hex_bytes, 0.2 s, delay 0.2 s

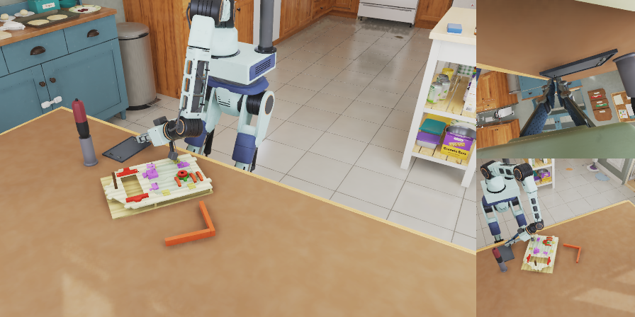R -338 737 1280, -67 47 57, -65 0 -76, 6. Base. Camera 773, 0 54 84, 100 0 0

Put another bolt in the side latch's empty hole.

74A89A67D7F296F88DF46800800800
